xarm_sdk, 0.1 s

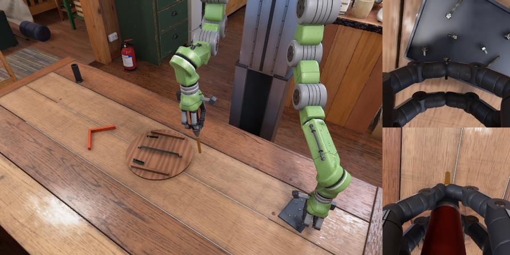R 486 -20 1045, -5 13 -99, 99 16 -3, 0, tips 19 -6 146, 18 6 145, -18 10 146, -18 -11 146. L 445 453 782, 1 0 -100, -98 -22 -1, 0, tips 18 6 131, 18 -7 131, -18 -6 130, -18 5 130. Base. Camera 1107 384 1710, -61 -42 -68, -56 83 0
right.set_servo_cartesian([486.2, -19.6, 1045.2, -178.5, -7.7, 99.3])
right.set_gripper_position(0)
right.move_thumb(19.0, -5.8, 145.8)
right.move_index(18.4, 6.4, 145.2)
right.move_middle(-18.4, 10.4, 145.9)
right.move_ring(-18.4, -11.3, 145.8)
left.set_servo_cartesian([445.3, 452.6, 782.4, -179.7, -0.2, -77.5])
left.set_gripper_position(0)
left.move_thumb(18.4, 6.3, 130.5)
left.move_index(18.4, -6.6, 130.7)
left.move_middle(-18.4, -6.0, 130.3)
left.move_ring(-18.4, 5.4, 130.4)
base.move(0.0, 0.0, 0.0)

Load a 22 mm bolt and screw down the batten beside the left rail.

right.set_servo_cartesian([486.5, -19.3, 1045.9, -178.5, -7.7, 99.3])
right.move_thumb(18.0, 3.4, 141.3)
right.move_index(18.4, -6.7, 138.9)
right.move_middle(-18.4, -5.1, 138.6)
right.move_ring(-18.4, 3.5, 139.3)
left.set_servo_cartesian([445.3, 452.8, 784.3, -179.9, -0.3, -77.5])
left.move_thumb(18.4, 1.4, 127.5)
left.move_index(18.4, 2.4, 125.6)
left.move_middle(-18.4, 1.8, 125.6)
left.move_ring(-18.4, -3.5, 125.5)
base.move(-0.1, 0.0, 0.0)
